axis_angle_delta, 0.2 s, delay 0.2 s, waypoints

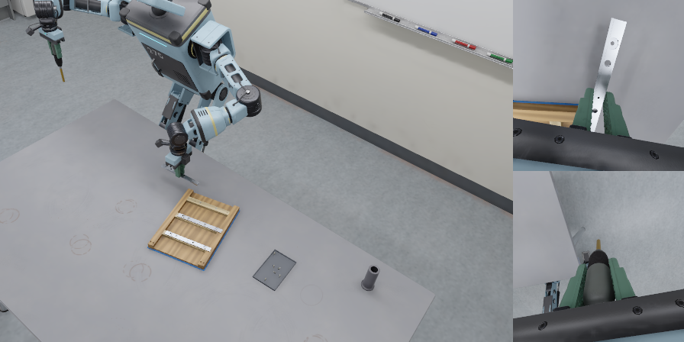R 430 -345 1047, 0 0 -100, 1 -100 0, 31. L 464 425 826, -1 0 -100, -100 -9 1, 15. Base. Camera 1434 1434 2212, -60 -39 -70, -60 80 7

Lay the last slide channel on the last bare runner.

right position: 0.0 0.0 0.1; gripper: 0.0
left position: 1.4 9.4 0.2; rotation: 0.03 -0.05 1.00 4.7; gripper: 0.0
base: 0.0 0.0 0.0
